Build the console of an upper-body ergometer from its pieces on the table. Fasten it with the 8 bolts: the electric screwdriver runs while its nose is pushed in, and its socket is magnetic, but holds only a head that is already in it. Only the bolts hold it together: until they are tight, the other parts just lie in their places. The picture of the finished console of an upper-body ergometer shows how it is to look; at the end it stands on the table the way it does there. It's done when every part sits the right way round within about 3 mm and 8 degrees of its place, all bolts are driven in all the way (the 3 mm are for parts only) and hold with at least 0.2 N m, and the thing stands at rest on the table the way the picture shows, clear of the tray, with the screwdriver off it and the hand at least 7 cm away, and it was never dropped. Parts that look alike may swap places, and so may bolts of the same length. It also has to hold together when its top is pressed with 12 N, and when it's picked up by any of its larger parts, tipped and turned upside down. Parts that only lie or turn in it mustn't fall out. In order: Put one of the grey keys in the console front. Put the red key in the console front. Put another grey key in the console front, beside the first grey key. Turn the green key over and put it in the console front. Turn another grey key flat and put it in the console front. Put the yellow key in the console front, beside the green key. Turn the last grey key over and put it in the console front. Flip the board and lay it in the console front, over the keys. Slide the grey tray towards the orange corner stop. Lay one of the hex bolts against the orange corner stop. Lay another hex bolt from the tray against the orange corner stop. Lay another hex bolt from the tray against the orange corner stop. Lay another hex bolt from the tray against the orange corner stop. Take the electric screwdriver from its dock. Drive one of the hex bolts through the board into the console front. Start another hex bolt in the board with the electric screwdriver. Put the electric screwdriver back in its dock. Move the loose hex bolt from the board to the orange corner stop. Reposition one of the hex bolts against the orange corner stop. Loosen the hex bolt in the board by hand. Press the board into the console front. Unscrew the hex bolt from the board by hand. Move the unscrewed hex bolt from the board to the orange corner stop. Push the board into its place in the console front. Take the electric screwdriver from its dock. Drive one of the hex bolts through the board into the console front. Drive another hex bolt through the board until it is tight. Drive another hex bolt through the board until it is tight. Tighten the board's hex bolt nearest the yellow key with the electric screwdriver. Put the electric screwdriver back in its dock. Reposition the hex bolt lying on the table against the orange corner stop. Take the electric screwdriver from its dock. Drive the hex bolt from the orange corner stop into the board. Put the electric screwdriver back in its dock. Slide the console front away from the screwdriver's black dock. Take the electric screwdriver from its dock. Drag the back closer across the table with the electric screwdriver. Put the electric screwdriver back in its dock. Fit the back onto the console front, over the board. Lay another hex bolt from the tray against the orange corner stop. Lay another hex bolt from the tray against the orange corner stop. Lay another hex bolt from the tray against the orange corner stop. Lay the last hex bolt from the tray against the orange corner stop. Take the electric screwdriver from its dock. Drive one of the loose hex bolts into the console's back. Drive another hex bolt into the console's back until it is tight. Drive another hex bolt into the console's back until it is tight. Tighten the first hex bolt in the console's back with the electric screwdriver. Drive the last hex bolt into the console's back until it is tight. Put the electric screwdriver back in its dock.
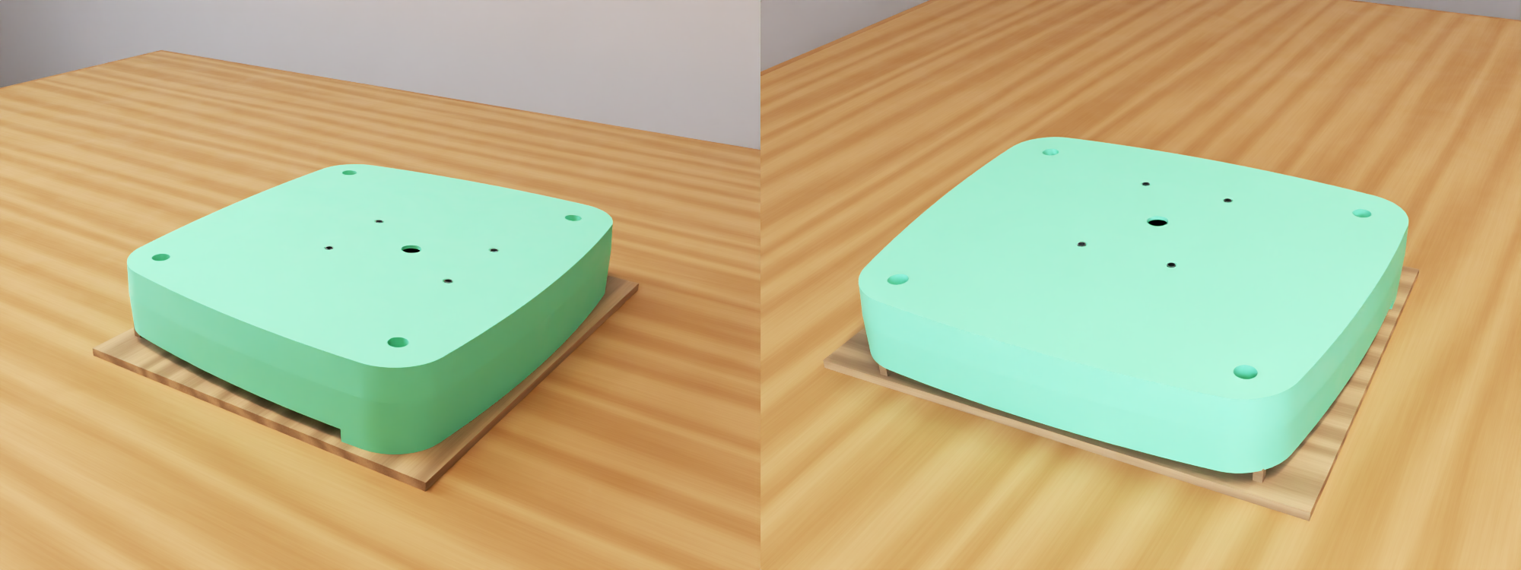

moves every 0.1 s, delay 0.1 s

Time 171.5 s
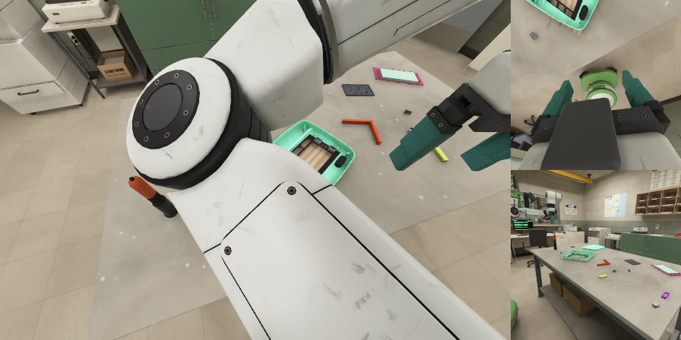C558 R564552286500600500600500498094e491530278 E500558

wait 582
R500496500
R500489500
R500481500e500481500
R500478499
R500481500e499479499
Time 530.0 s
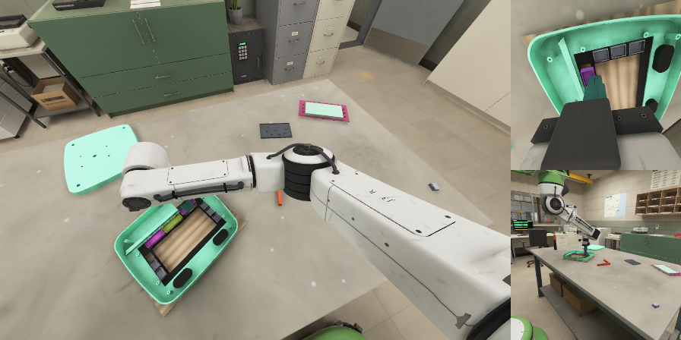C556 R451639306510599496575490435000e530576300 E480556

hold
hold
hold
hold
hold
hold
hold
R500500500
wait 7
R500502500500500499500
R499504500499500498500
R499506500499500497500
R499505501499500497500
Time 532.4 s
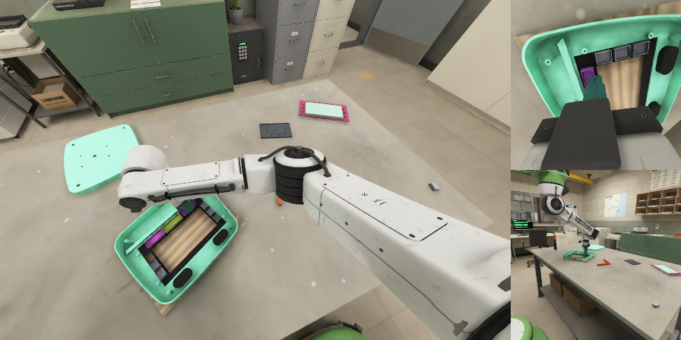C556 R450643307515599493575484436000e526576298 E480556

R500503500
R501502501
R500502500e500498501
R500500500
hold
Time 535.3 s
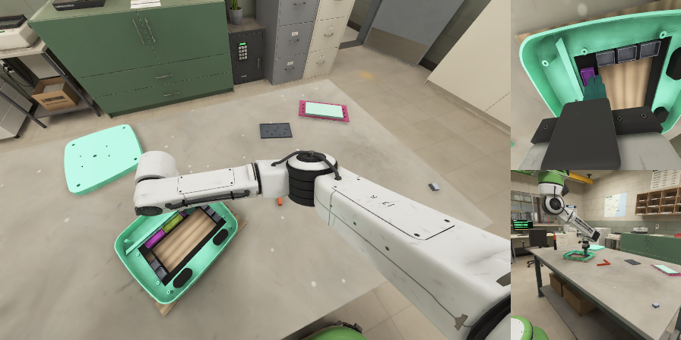C556 R450645307503600498576497435000e533580299 E480556

hold
hold
R500501500500500500514
R500501500500500500508
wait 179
R500496500
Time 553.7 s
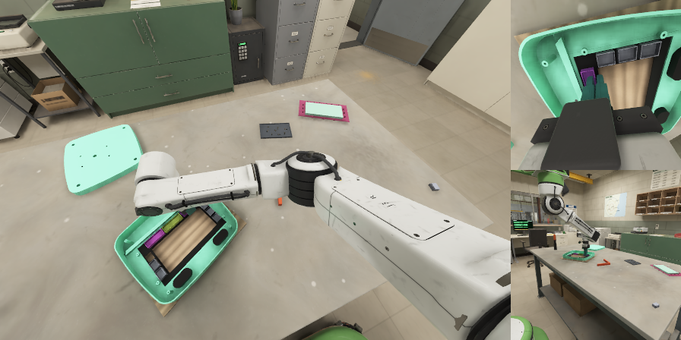C556 R450646307503600498576496435006e533580299 E480556

R500486500
R504476501500501501540
R516473503499502503500
R530477505499504504500
R540486507499506505500
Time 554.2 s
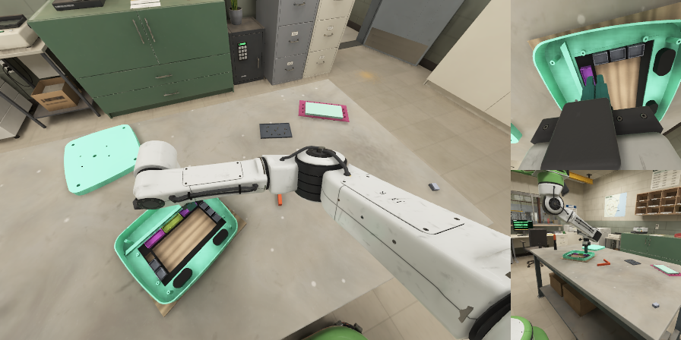C556 R454636308500600498574498433006e537579301 E480556

R546494506498507506500e556515498
R548497506498507507500
R548498506498507507500
R548498506498507507500e556516483
R550498507498508507500
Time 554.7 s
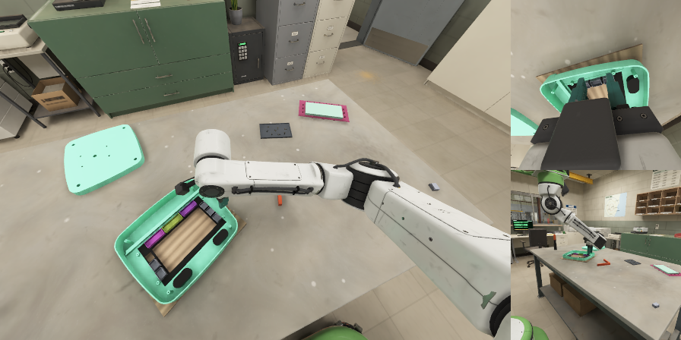C556 R478633311487599496565505424043e566587298 E480556

R549497508498508507500e553511477
R548498507498507506500
R548499506498507506500
R548499506498507507500e544507467
R548499507498507507500
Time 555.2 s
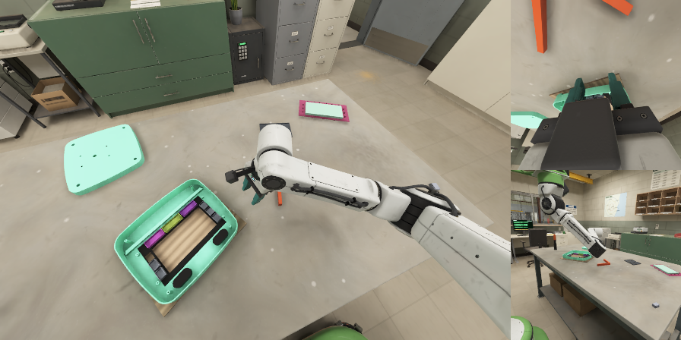C556 R506632315473596496552511415046e597594281 E480556

R548499507498507506500
R547499507497507507500e534502465
R547499506497507507500
R548498506497507507500
R548498506496506506500
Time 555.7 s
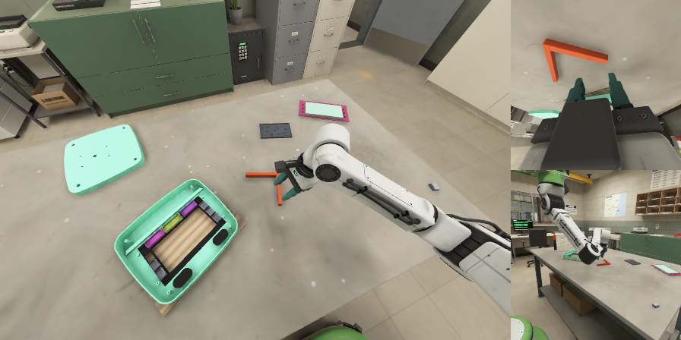C556 R531632318460591496539513409046e615596262 E480556

R549498507496506506500e523494473
R549497507496506507500
R550497507495506507500
R550498507495506507500
R549498507495506507500
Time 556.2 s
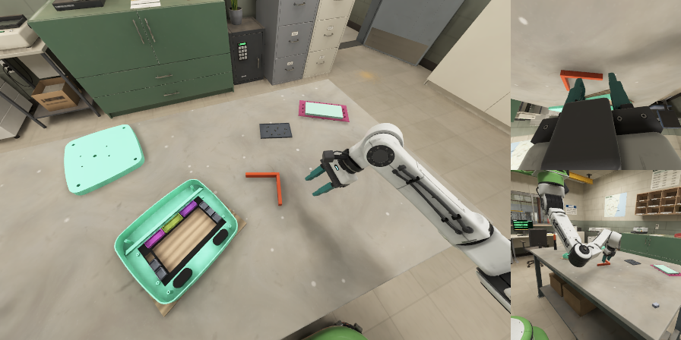C556 R557631322448585494527510404046e625593249 E480556

R549497507496506507500e514490487
R549497508496506506500
R549497509496506507500
R548498508495506507500
R548498507495507507500
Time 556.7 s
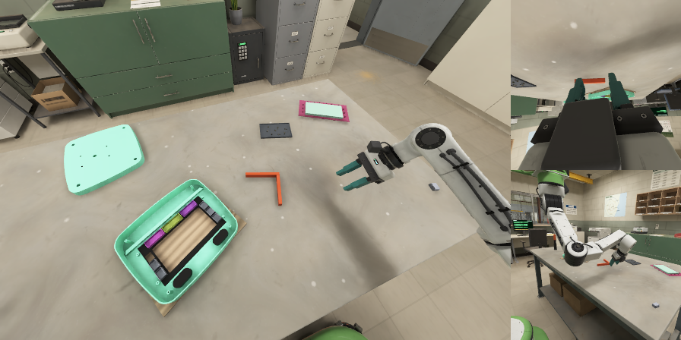C556 R580629326438578494517506402046e630589245 E480556

R547497506496506506500
R543497505497505506500e509488503
R533498504497504505500
R522499503498503503500
R510500502
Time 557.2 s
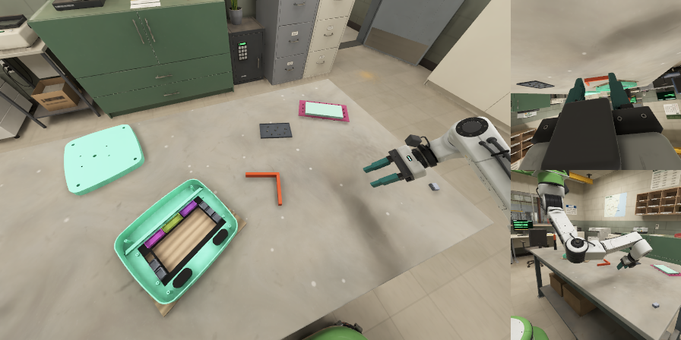C556 R601628329429571496507501400046e634584246 E480556

hold
hold
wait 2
B499498500
B498494500
B496488500
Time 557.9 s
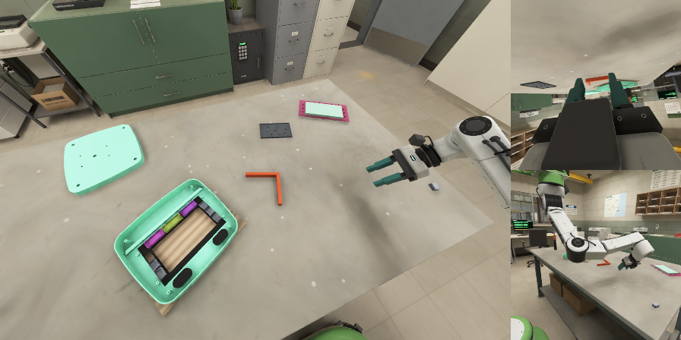C556 R603628329429571496507501400046e635584246 E480556

B494481500
B492475500
B491470500
B489465500
B487461499
